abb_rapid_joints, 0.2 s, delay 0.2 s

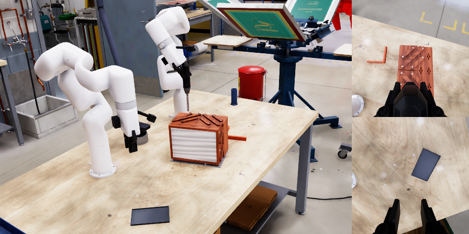R joints 22 -29 -34 129 -16 76 -67, 399 -450 290, 0 0 -100, 88 -47 0, 34. L joints 40 -22 22 112 -24 82 -100, 321 27 421, 50 16 -85, 31 -95 0, 32. Camera 1299 -1315 907, -57 72 -39, 80 59 -7
T_ROB_R: MoveAbsJ [21.9,-28.5,-33.8,128.7,-16.0,76.2,-66.8], vmax, fine, tool0;
T_ROB_R: g_MoveTo 34.5;
T_ROB_L: MoveAbsJ [39.7,-22.0,21.6,112.4,-23.7,82.0,-99.7], vmax, fine, tool0;
T_ROB_L: g_MoveTo 31.8;

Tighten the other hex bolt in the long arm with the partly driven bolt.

T_ROB_R: MoveAbsJ [21.9,-28.6,-33.7,128.7,-16.0,76.2,-66.8], vmax, fine, tool0;
T_ROB_L: MoveAbsJ [39.2,-31.2,13.3,121.6,-22.0,73.7,-115.4], vmax, fine, tool0;
T_ROB_L: g_MoveTo 0.0;
